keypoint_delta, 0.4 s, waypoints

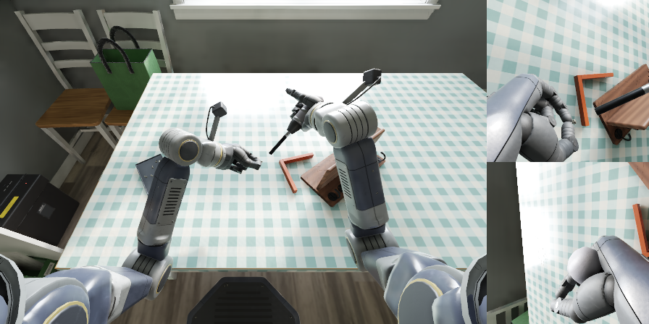R 140 337 477, -56 7 83, 55 78 30, 0, tips 15 23 126, 20 32 115, 6 43 77, -10 38 75, -22 36 74. L 50 453 328, 88 43 -20, 10 -58 -80, 0, tips 17 -39 106, 19 -51 107, 7 -43 67, -10 -41 59, -21 -40 54. Base. Head 0 53. Camera 597, 0 80 60, 100 0 0

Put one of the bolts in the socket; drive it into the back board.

R481506489505514504501507500t500505500i500499499m500500497r500502491l501503486 L500500500t500498499i501504497m500500500r500500500l500500500 B500500500
